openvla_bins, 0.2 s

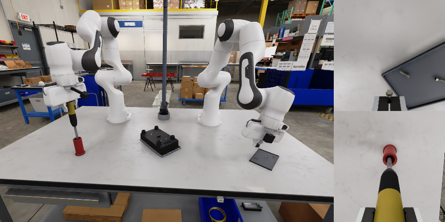R -456 -16 723, 0 94 34, -23 33 -91, 30. L 437 164 746, -24 91 35, 96 17 22, 2. Camera 487, 1 -94 -34

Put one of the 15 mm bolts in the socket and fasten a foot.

136 103 117 128 134 130 2 97 113 118 143 84 146 1
